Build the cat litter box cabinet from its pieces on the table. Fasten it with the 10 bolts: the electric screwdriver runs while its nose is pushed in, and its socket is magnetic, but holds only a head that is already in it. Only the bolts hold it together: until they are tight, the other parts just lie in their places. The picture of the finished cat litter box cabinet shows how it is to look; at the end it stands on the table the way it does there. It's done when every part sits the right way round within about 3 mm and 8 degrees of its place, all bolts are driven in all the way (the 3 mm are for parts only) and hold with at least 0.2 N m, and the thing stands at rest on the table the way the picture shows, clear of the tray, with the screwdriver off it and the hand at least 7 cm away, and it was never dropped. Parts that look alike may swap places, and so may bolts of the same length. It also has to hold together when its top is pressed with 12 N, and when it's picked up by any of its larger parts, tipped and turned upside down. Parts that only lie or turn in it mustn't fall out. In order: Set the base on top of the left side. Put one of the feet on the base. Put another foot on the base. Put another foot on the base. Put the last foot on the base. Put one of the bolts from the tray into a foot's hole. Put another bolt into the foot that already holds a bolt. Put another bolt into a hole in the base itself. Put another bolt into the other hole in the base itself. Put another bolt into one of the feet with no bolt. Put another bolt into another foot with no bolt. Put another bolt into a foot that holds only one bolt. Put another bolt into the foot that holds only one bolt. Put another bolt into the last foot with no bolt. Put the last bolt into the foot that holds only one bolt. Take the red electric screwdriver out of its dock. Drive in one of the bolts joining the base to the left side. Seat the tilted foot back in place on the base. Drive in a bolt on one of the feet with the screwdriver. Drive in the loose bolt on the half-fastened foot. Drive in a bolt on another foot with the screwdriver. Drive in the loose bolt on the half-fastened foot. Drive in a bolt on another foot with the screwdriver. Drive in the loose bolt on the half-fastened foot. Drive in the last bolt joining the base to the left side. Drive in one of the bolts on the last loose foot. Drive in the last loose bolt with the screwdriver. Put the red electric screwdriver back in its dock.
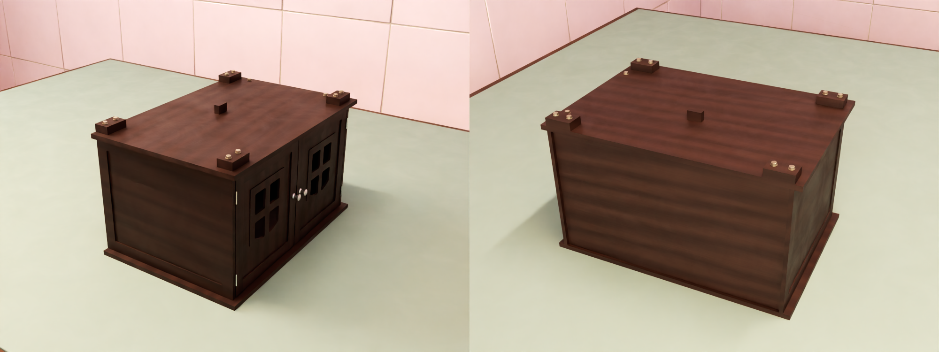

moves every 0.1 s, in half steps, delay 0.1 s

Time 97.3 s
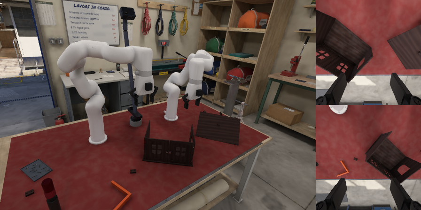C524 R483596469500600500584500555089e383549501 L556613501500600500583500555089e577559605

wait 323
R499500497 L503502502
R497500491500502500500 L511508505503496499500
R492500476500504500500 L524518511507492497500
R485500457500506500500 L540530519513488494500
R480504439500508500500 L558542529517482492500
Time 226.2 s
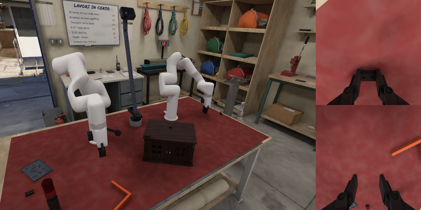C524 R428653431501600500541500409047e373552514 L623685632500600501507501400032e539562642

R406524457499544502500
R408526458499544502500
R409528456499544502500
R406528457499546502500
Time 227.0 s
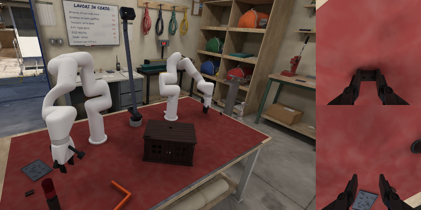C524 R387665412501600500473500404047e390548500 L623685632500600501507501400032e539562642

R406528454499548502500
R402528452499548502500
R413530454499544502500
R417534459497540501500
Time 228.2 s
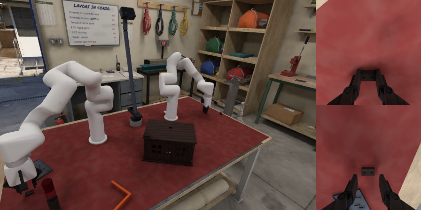C524 R352679395500600500423500436047e408561464 L623685632500600501507501400032e539562642

hold
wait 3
L500498500
L500494500
L501482496500502500500
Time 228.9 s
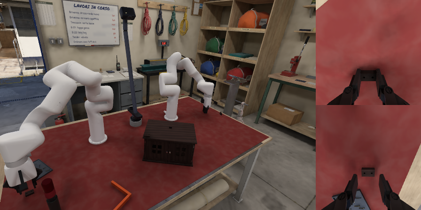C524 R352679395500600499423500436047e408560464 L623685632500600501507501400032e539562642

L503468485500504500500
L507454468500510500500
L510444452499514502500
L513436437499518502500
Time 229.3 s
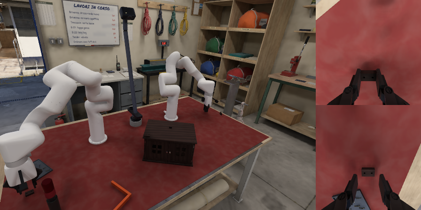C524 R352679395500600499423500436047e408560464 L624677627501600501503501400032e535560639

L516434425499522502500e490500501
L516432417499526502500
L516430415499526502500
L517430413500526500500
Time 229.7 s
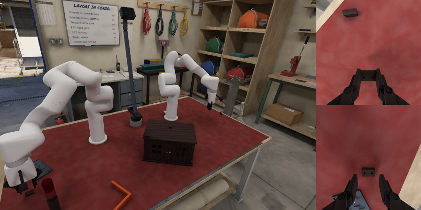C524 R352679395500600499423500436047e408560464 L627665614501600500489500401032e534560639

L516430407500526500500e522500500
L516432407500526500500
L513436408499524502500
L509440403499526502500
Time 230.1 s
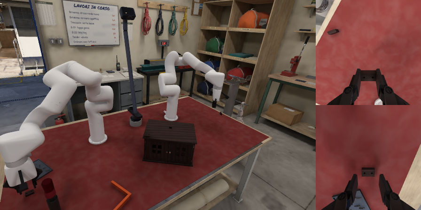C524 R352679395500600499423500436047e408560464 L630650593501600500469500405032e538559637

L504448404501526503500e539490480
L499456401500526500500
L495464399500524500500
L490472395500524500500
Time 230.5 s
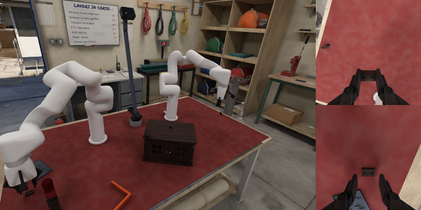C524 R352679395500600500423500436047e408560464 L631639573501600500452500412032e546556632

L486480395500526500500
L480490396500526500500e531486456
L474496391500526500500
L472502397498524499500
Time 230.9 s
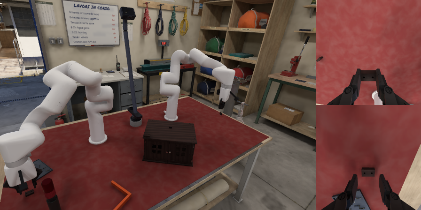C524 R352679395500600500423500436047e408560464 L627636551500600501436501423032e552553621

L466504399497524501500
L465504405497522501500
L461502400498524499500e504488436
L457500402500524500500
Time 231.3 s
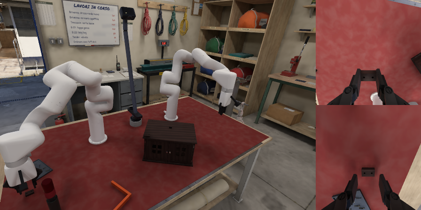C524 R352679395500600500423500436047e408560464 L620636530500600500424500435032e554550608

L451498400500526500500
L448498405498526499500
L445500409498524499500
L440500413500524500500
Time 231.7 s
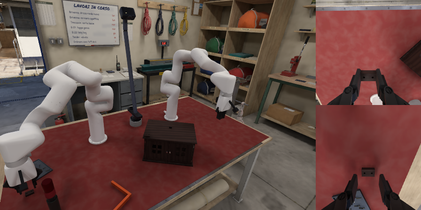C524 R352679395500600499423500436047e408560464 L611636512500600500415501448032e551548596

L434498411500526500500e429506412
L431500416499526502500
L427502418499524502500
L423502420500524500500
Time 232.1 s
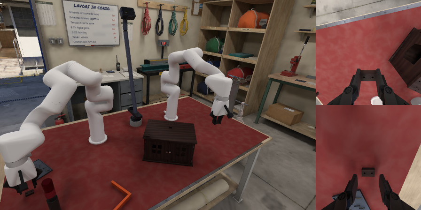C524 R352679395500600499423500436047e408560464 L596636492500600500406500466032e535550575

L420502421498526499500e462518456
L421502424500526500500
L415504425499526502500
L413504428500524500500
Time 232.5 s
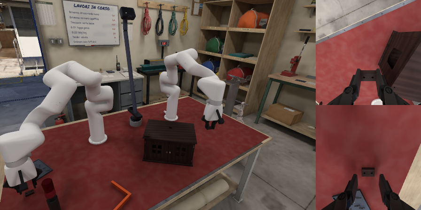C524 R352679395500600499423500436047e408560464 L580636475501600500401501484032e528554566

L415502432500524500500
L417502433499524502500
L425502436499522502500e475526462
L437506446500520500500
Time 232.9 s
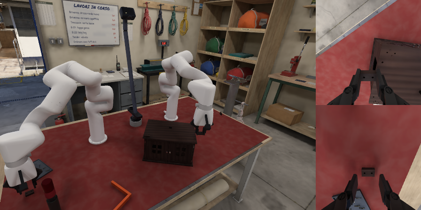C524 R352679395500600499423500436047e408560464 L564637463501600500400501499032e524558561

L450510460500516500500
L473510475498508499500
L489510488
L494506494499502502500
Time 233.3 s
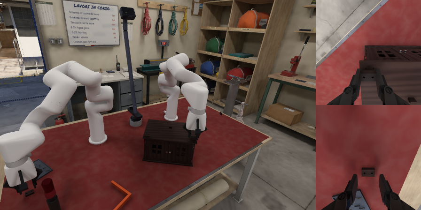C524 R352679395500600499423500436047e408560464 L554638454501600500401501510032e521562555

hold
hold
hold
hold
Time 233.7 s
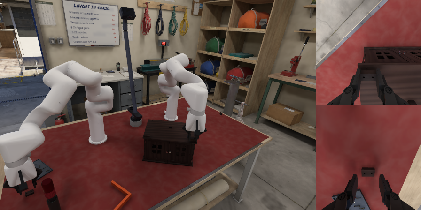C524 R352679395500600499423500436047e408560464 L553639454500600500401500511032e521562554

hold
L500500500
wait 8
L500502500
L500504500
L500506500
L500506500
L501504498
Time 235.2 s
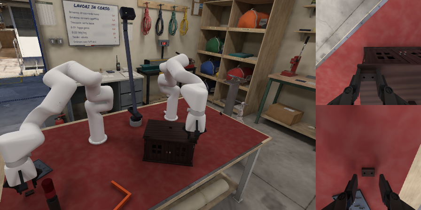C524 R352679395500600499423500436047e408560464 L553640453500600500401500511032e521563554

hold
hold
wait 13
L500502500
hold
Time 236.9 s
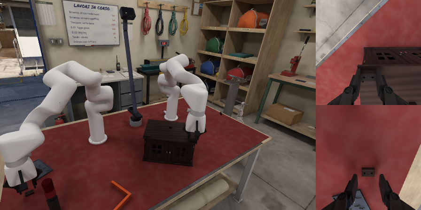C524 R352679395500600499423500436047e408560464 L553640453500600500401500511032e521563554

L502504501
L500506500
hold
hold
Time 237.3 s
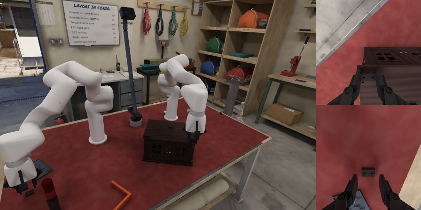C524 R352679395500600499423500436047e408560464 L553641453500600500401500511032e521563554

L502504501
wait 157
L502504501500500500514
R500504500 L502504501500500500512
R501508498 L500502500
R504514498 L498494499
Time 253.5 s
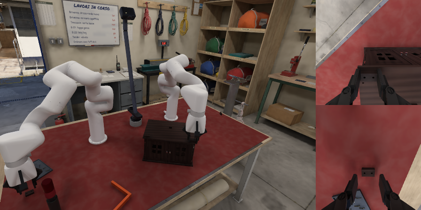C524 R352679395500600499423500436047e408561464 L554642453500600500401500511046e521563554

R504518498 L500486500
R503520499 L507478507500498500500
R501518498 L511476517500494500500
R501514498 L523476534500490500500
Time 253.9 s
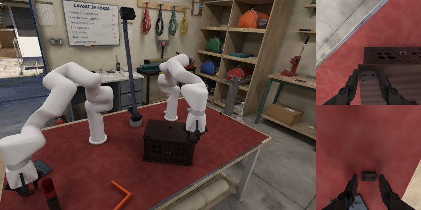C524 R352683395500600500423500436047e408562461 L554638454500600500400500510044e522561556

R502510501500500500474 L532480553500486500500
R500504500 L546486571500480500500e516464559
L547494584500478500500
L553500590501476498500
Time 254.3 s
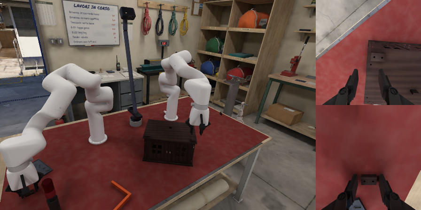C524 R352685395500600500423500436045e408563461 L562635466500600499400500498044e526554567

L559498589501476498500
L559500592502476501500
L560504590500474500500
L555504587501476498500
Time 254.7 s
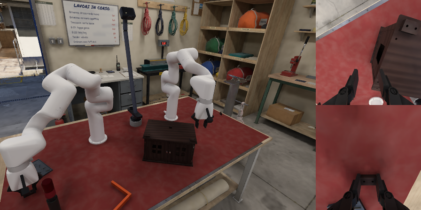C524 R353685395500600500423500436033e408563461 L574635485500600499402500481044e543548586

L556502590501476498505
L556498590500476500500
L557500591502476501500e544520589
L557500588503476499500
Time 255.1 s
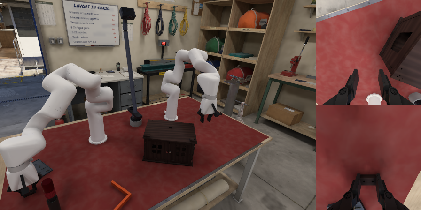C524 R353685395500600500423500436032e408563461 L585636504500600499407500464048e558551607

L559498589503476499497
L556498590500476500500
L557500591500476500500e499522571
L556502592502474501500
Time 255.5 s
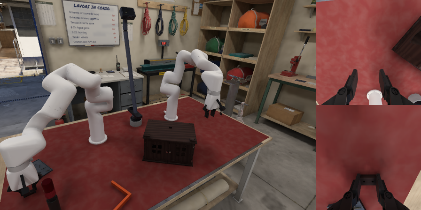C524 R353685395500600500423500436032e408563461 L597636522500600499414500448047e559555623

L556500590503474499500
L557498588503476499500e480520552
L557498588500476500500
L557504588502476501500
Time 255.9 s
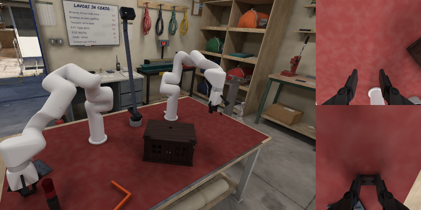C524 R353684395500600500423500436032e408563461 L609636541500600500425500434047e555560634

L557508588503476499500
L556512590501476498500e478512526
L556516592500474500500
L554522589500474500500
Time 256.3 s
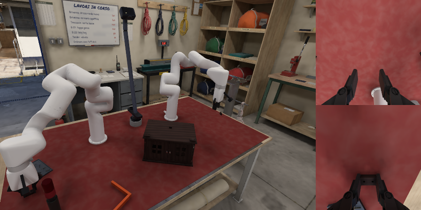C524 R353684395500600499423500436032e408563461 L620638559500600500438500422047e550562640

L554526586500476500500e486504510
L553532583500476500500
R500500500 L552536580501476498500e498502503
L549540578501476498500
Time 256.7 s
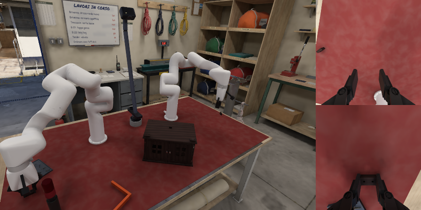C524 R353684395500600500423500436032e408563461 L631643577500600500453500412047e548563641

L550544581501474498500
L551548579500474500500e514502497
L549550578501476498500
L546556579501476498500
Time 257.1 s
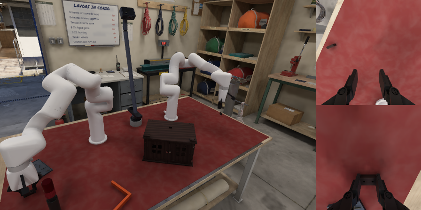C524 R353685395500600500423500436032e408563461 L642653593500600500469500405047e551563641

L547558577501476498500e531514508
L549558578500476500500
L549558578498476499500
L547556570499476497500
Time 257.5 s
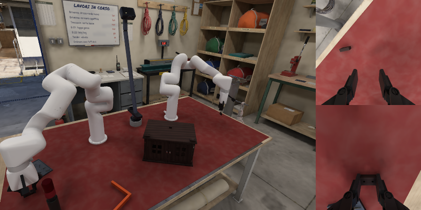C524 R353685395500600500423500436032e408563461 L651665610499600500486500401047e559567643

L542558564501478498500
L536550548501484498500
L523540534501488498500
L515526517
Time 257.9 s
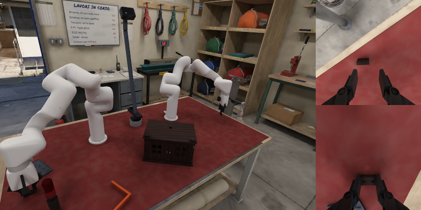C524 R353685395500600500423500436032e408563461 L659676623499600500500500400047e565574646

L507516504501496498500
L503508499
hold
hold
